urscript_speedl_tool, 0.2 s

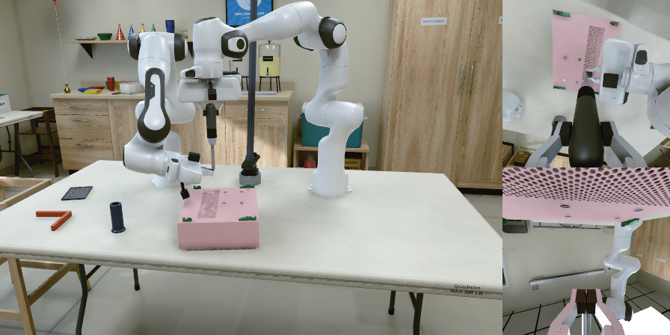R -144 415 1309, 95 25 17, -18 0 98, 2. L -133 212 1311, 1 100 0, -98 1 -18, 32. Camera 617, 0 29 96, 100 1 0

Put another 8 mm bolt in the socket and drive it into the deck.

speedl(in_tool([0.004, 0.000, 0.000, 0.00, 0.00, 0.00]), a=5) # right
rq_move(205) # right
speedl(in_tool([0.000, 0.000, 0.000, 0.00, 0.00, 0.00]), a=5) # left
rq_move(254) # left
